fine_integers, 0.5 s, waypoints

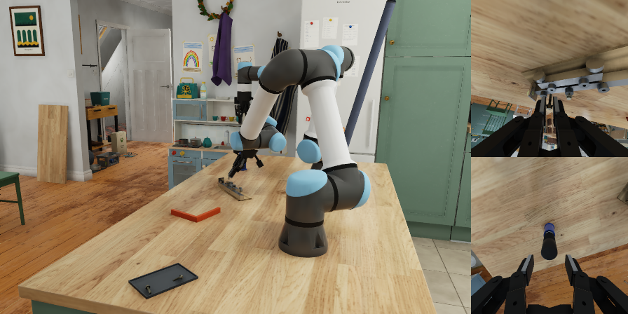R 494 -443 275, 1 0 -100, 35 94 0, 50. L 440 -76 83, 54 9 -83, -33 94 -11, 10. Camera -59 1540 522, 28 -94 -21, -96 -29 1
49358,-44295,27469,5535,30869,-6,5042,43957,-7579,8257,-4698,25153,-89,1033

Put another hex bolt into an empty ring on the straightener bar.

49352,-44303,27471,5534,30858,47,5043,44121,-7462,7977,-4704,25156,-82,4
